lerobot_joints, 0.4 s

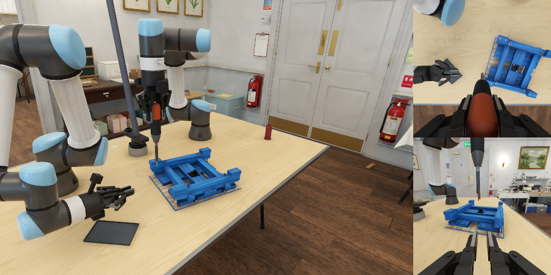R joints -41 19 128 66 42 6, 424 -321 114, 0 100 -10, 100 0 0, 16. L joints 49 26 57 84 91 49, 412 -179 355, 3 0 -100, 0 100 0, 36. Camera 1106 -685 624, -62 69 -38, 73 68 4
{"right_j1.pos": -41.4, "right_j2.pos": 19.3, "right_j3.pos": 128.0, "right_j4.pos": 65.9, "right_j5.pos": 41.6, "right_j6.pos": 6.4, "right_grip.pos": 19, "left_j1.pos": 48.8, "left_j2.pos": 26.1, "left_j3.pos": 56.8, "left_j4.pos": 84.4, "left_j5.pos": 91.1, "left_j6.pos": 48.8, "left_grip.pos": 42}

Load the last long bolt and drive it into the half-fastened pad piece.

{"right_j1.pos": -41.9, "right_j2.pos": 19.5, "right_j3.pos": 127.4, "right_j4.pos": 65.5, "right_j5.pos": 42.4, "right_j6.pos": 6.3, "right_grip.pos": 19, "left_j1.pos": 44.4, "left_j2.pos": 13.0, "left_j3.pos": 72.6, "left_j4.pos": 86.9, "left_j5.pos": 91.0, "left_j6.pos": 44.4, "left_grip.pos": 1}
